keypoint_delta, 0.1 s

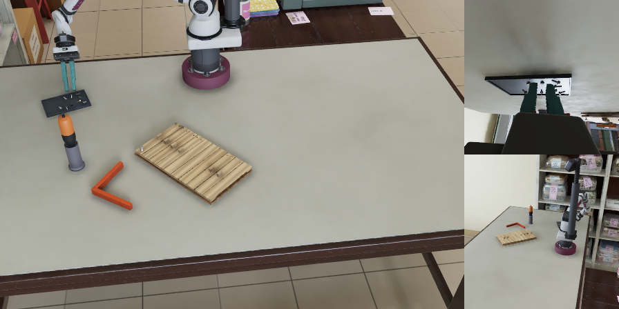R -560 1102 1550, 12 71 -69, 99 0 17, 13. Camera 1130, 0 67 74, 100 1 0

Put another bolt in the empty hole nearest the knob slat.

R500507490503499500503499502
